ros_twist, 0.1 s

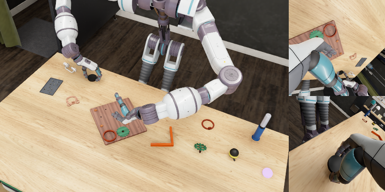R 346 -343 783, 0 1 -100, -25 97 1, 58, tips 22 19 153, 30 98 155, 6 96 154. L 662 26 991, -42 -91 -1, -11 4 99, 119, tips 21 14 152, 30 -130 154, 6 -130 154. Base. Camera 1550 543 2149, -64 -26 -72, -43 90 5

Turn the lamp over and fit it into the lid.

right_twist: {linear: {x: 0.000, y: 0.000, z: 0.000}, angular: {x: 0.00, y: 0.00, z: 0.00}}
right_gripper: {position: 0.043}
right_thumb: {thumb_x: 0.000, thumb_y: 0.000, thumb_z: 0.000}
right_index: {index_x: 0.000, index_y: 0.000, index_z: 0.000}
right_middle: {middle_x: 0.000, middle_y: 0.000, middle_z: 0.000}
left_twist: {linear: {x: 0.000, y: 0.000, z: 0.000}, angular: {x: 0.00, y: 0.00, z: 0.00}}
left_gripper: {position: 0.119}
left_thumb: {thumb_x: 0.001, thumb_y: -0.020, thumb_z: 0.010}
left_index: {index_x: 0.000, index_y: 0.020, index_z: 0.010}
left_middle: {middle_x: 0.000, middle_y: 0.030, middle_z: 0.000}
cmd_vel: {linear: {x: 0.000, y: 0.000}, angular: {z: 0.00}}
